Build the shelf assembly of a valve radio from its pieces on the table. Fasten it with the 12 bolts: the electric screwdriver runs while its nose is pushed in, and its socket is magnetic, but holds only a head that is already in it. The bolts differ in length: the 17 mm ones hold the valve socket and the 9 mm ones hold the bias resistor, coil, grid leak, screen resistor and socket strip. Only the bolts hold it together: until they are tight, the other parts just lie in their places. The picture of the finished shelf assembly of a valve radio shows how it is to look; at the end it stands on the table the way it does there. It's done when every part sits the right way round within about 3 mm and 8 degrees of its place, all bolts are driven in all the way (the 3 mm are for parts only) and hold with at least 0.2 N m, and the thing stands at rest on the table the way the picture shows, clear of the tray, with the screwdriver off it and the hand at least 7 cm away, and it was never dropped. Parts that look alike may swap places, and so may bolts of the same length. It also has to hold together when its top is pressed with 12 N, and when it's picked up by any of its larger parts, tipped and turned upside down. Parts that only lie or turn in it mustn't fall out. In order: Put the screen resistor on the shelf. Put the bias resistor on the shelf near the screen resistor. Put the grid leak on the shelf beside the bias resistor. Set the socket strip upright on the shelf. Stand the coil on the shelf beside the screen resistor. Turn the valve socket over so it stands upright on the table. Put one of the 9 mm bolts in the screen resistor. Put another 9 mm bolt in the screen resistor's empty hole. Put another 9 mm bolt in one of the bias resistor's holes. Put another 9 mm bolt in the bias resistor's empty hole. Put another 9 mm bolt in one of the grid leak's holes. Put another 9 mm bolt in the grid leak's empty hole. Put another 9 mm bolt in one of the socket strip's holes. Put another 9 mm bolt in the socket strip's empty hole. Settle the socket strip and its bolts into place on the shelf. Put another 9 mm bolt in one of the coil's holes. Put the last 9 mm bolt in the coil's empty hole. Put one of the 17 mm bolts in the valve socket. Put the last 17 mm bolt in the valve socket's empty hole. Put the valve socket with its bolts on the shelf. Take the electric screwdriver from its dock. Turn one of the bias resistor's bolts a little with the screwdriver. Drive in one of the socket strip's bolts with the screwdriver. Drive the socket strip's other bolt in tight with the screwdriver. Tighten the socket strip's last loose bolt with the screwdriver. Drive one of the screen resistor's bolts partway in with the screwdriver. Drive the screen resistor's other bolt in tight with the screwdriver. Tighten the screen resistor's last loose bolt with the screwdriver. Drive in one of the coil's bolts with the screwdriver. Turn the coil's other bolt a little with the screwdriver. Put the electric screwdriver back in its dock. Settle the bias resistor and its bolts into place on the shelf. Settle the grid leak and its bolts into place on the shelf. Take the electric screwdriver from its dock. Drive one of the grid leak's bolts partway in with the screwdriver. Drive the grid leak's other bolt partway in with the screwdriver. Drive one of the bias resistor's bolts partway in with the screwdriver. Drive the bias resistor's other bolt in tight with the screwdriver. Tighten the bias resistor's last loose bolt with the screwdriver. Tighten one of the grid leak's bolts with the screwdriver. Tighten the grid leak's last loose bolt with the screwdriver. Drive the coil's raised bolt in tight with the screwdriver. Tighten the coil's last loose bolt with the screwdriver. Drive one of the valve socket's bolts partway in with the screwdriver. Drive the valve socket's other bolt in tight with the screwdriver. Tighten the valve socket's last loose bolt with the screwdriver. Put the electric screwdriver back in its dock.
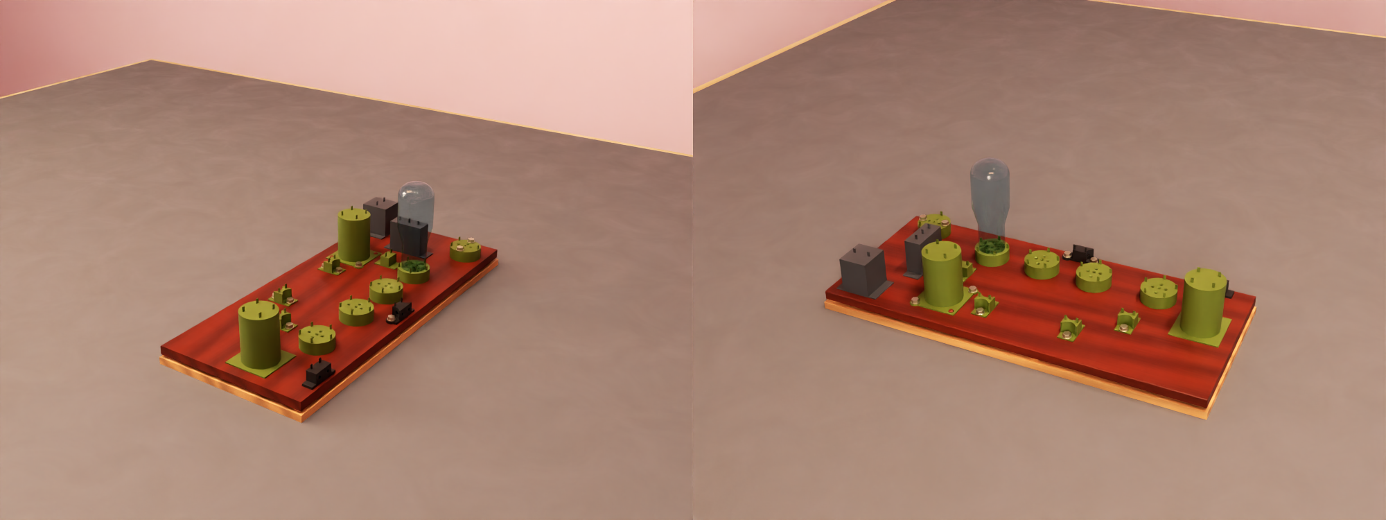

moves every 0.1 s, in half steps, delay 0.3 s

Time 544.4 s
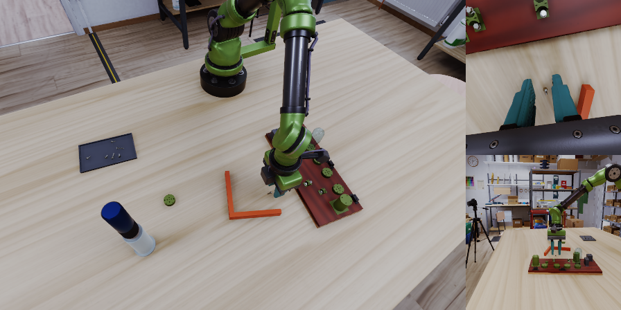C555 R539643324509599504538500407026e529541385

hold
R500502500
R499506498500502500500
R499510498
R499510498500502500500
R500510500
R500510500
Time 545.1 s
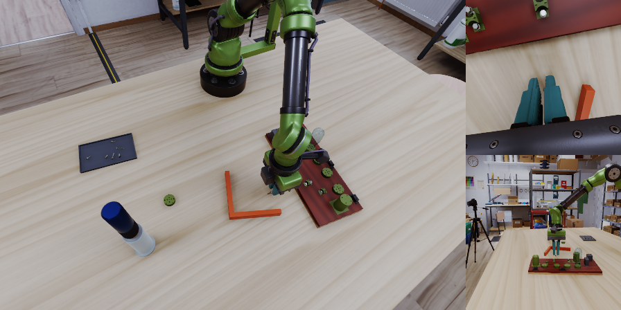C555 R539644324509599504537500407010e529541385

R500508500502500499490
R500504500
R500502500500500500500
hold
hold
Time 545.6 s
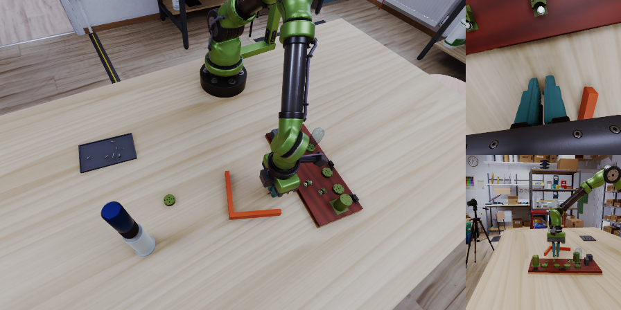C555 R539647324510599504536501407010e529543383

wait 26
R498500501
R496490500501502497500
R488476500502508495500
R477466499504516486500
R463462500508524477500
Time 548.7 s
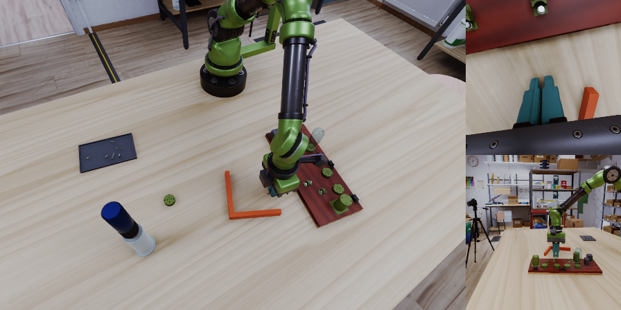C555 R539647324510599504536501407006e529543383

R450464500508534468500
R440468499507540462500
R436474496504542461500
R436480492501542461500
R435486490499542460500
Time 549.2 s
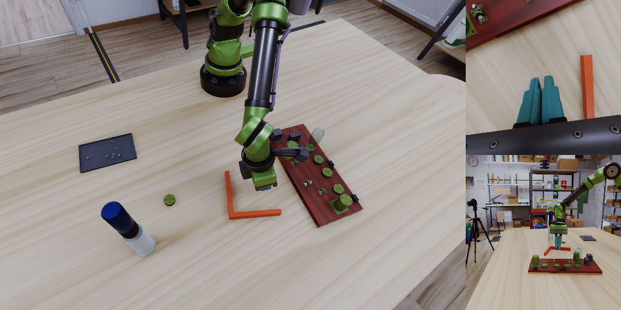C555 R529637324531595504514500401006e519537384

R432490492494542460500
R429494491490544460500
R428496489488544461500
R428496489484544463500
R428496489483544464500
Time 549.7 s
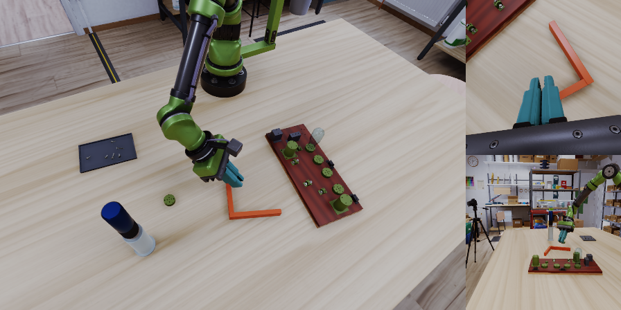C555 R511633322562577484474500403006e499535383

R426498486479542466500
R428502485476542468500e442532486
R432506487477538474500e461538478
R438512491480532479500e475542470
R453516494482524485500e484542470
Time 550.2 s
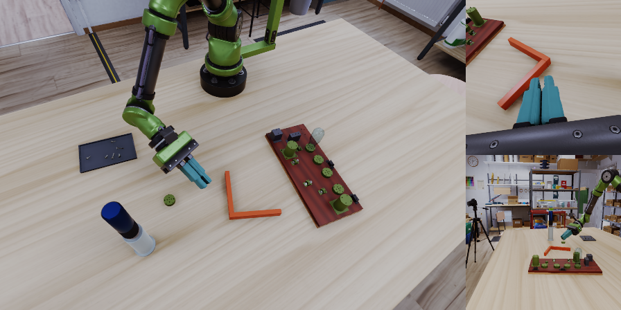C555 R491632318569547445438500422006e481539382

R466516496487520489500e490538474
R478514498492512493500e496528480
R490514499495506496500
hold
Re504504495
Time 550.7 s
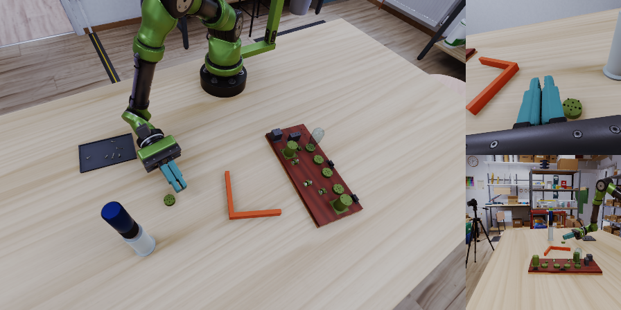C555 R478636316558526423420501440006e474549375

R500500500
hold
hold
hold
hold
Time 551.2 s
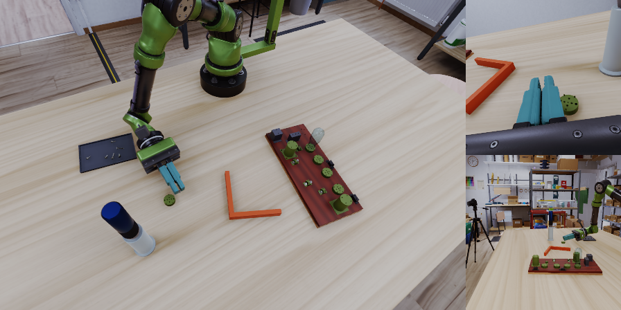C555 R477637316558524422419501441006e474552373

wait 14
R497502499
R492504493
R485506490
R483506489
R485506490
R491508491
R495508496
R496506497
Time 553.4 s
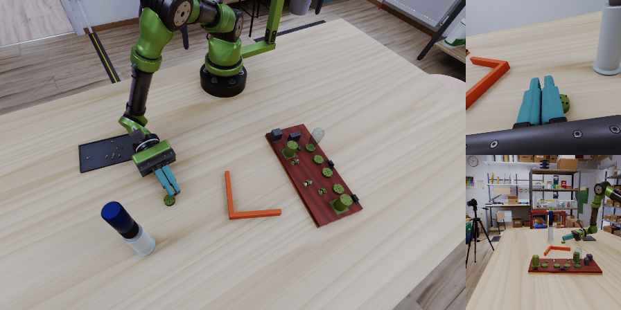C555 R474638314558524422420501441006e473554373

R500506500
R500506500
R500504500
hold
hold
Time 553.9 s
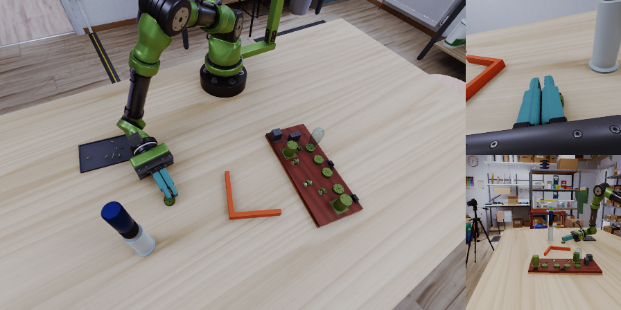C555 R473640313558524422419501441006e472556372

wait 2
Re489496506
R500500500500500500515
R500500500500500500504
R500500500500500500518
R500492500
R498488501
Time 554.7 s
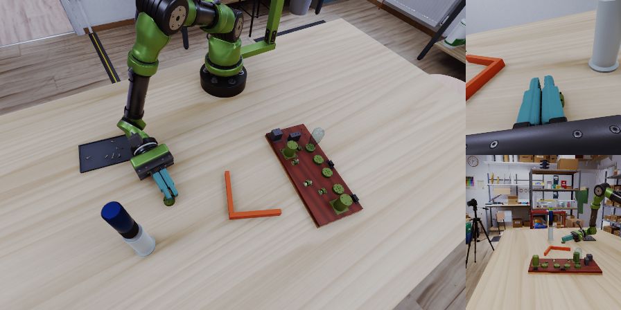C555 R473640313558524422419501441006e470556372

R500492500
hold
hold
hold
hold
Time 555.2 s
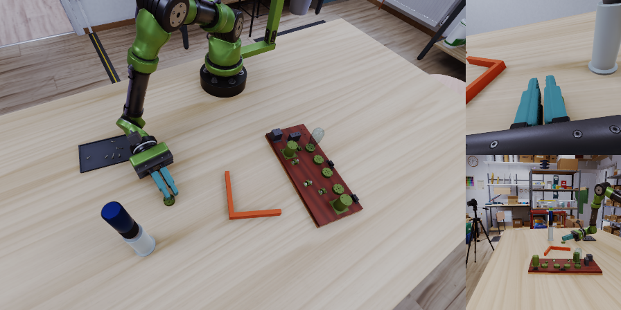C555 R473639313558524422419501441010e471555373

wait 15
R500496500504500503500
R500490500511498508500
R503488501519496515500
R504494500531494524500e565458506
R503500501541494533500
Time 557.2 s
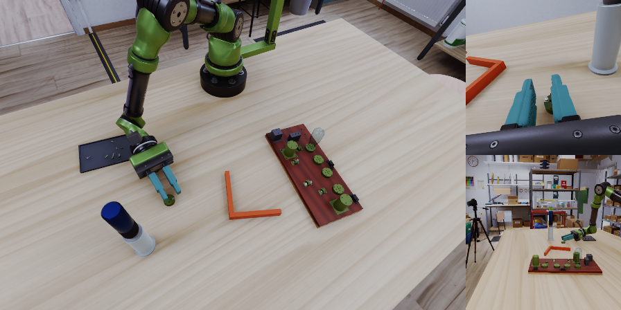C555 R473638313557525422419501441024e471554373

R501502502548494538500
R499506503552492540500
R497508504551492543500
R496508505550492546500
R496506505550494546500
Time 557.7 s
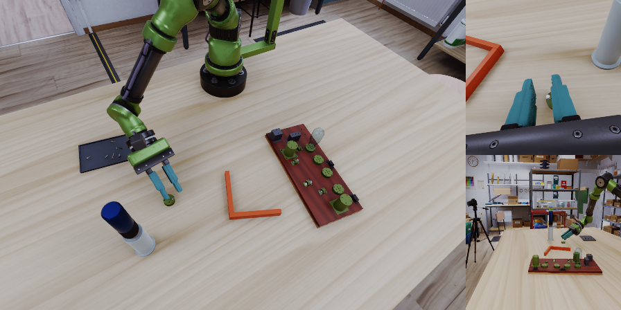C555 R474637314551561439423501437024e488544375

R495506503550494546500e583536480
R496504505548494547500
R496504505548492547500
R494502506546492548500
R492500507544494547500
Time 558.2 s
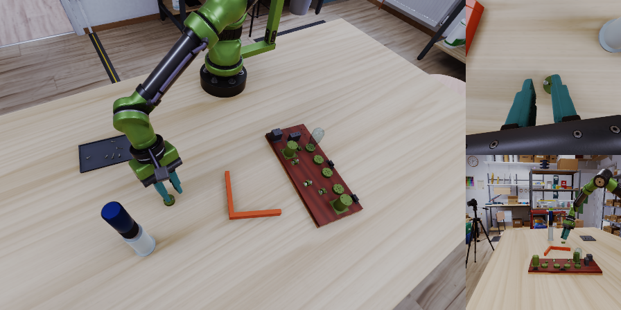C555 R472639315520596480427501431024e510546374

R494500506538494541500
R495502503530494534500
R496504500523496526500
R497506499516498516500
R496510502509498509500
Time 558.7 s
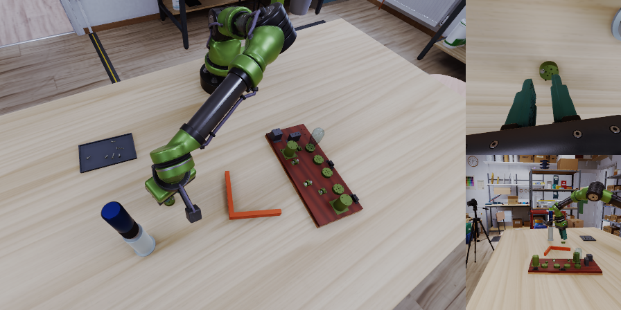C555 R471639316478595521432500427024e523563367

R499508503505498504500
R500504500
hold
hold
hold
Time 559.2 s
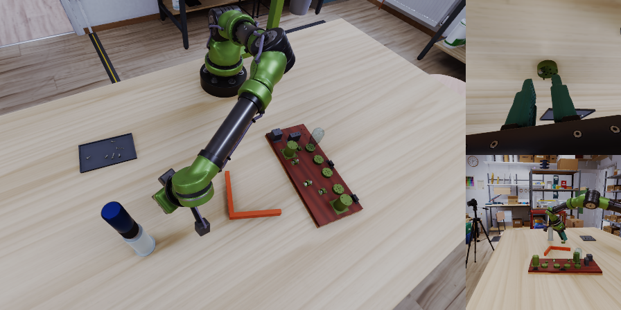C555 R470641316464587533434501425024e525571365

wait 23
R500500500500500500486
hold
hold
hold
hold
hold
R501500502500506500500
R501502502500516500500
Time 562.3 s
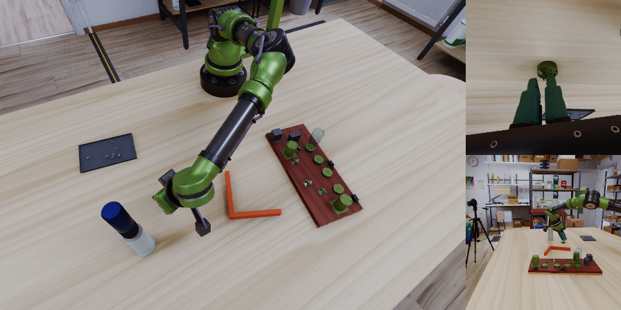C555 R470641316464587533434501425010e525571364

R502504504498524501500
R502506504498526501500
R501506502500522500500
R501506502
R501506502
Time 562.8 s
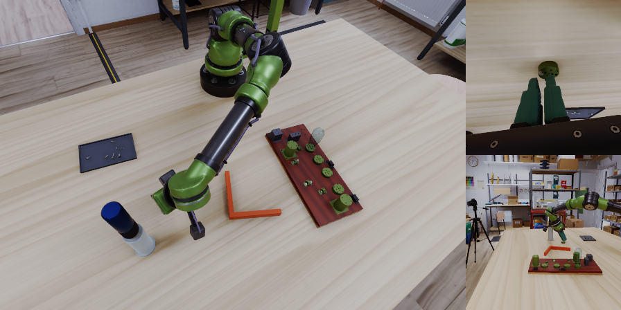C555 R471641317468587536425500434010e523572363

R502506499500500500500
R500504500500500500496
hold
hold
hold
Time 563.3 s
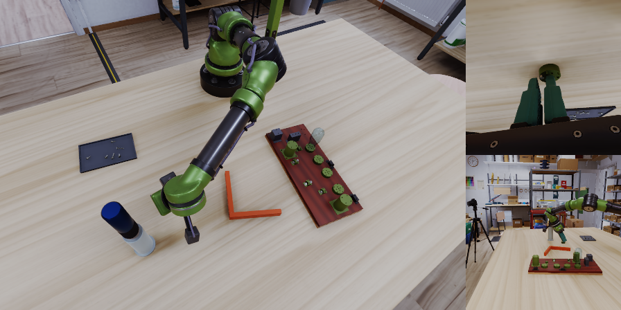C555 R471643317471587539420500440010e521575362

hold
hold
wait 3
Re487484500
R500498500
R500494500
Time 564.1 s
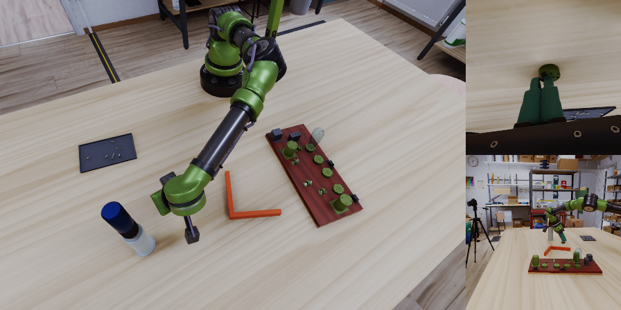C555 R471643317471587539420500440005e521575362

R500490500
R500484500
R500482500
hold
hold
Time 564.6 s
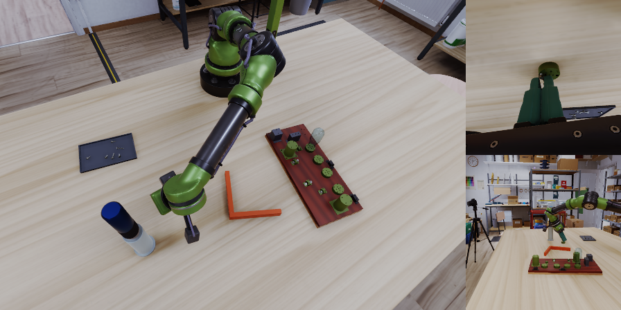C555 R471642317471587539420500440005e520572363

R500500500
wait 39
R502496499
R507486501500498500500
R518476504500492500500
R539468504501486502500
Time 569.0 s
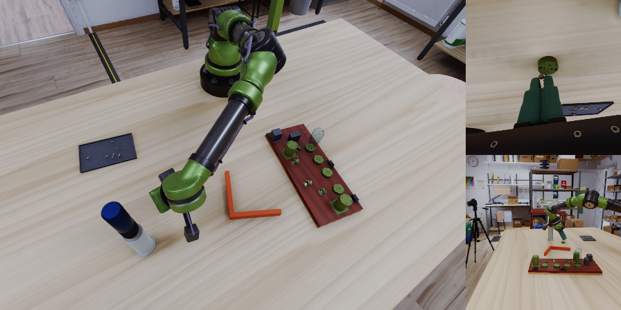C555 R471639317471587539420500440005e520571363

R557464503501478502500
R571464505501472502500
R579466507501468502500
R585474510503466501500
R587480509504466503500
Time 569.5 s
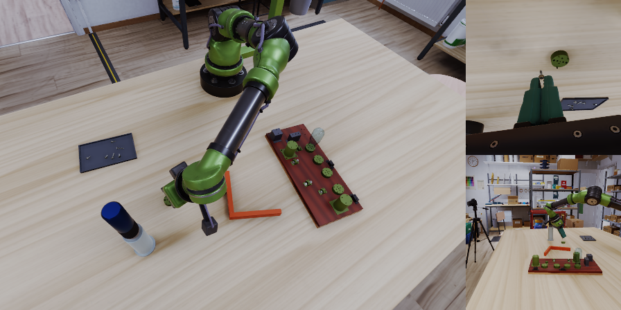C555 R479633317466587536427500432005e526565367

R592488509502466504500
R593492508501466502500
R593496508501466502500
R594498506501464502500
R591498505501464502500
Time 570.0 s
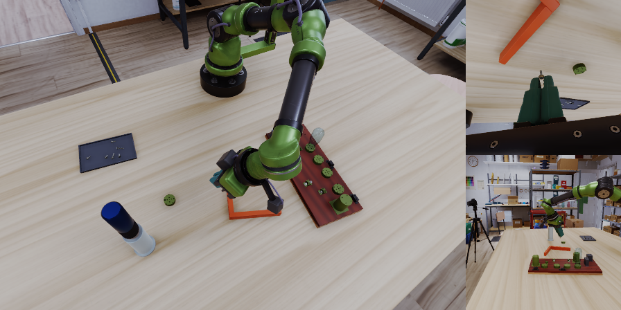C555 R502626320455586524452499412005e542558380

R591500503501466502500
R593502504501466502500
R595504507501464502500
R595506507501464502500
R593510508499466503500
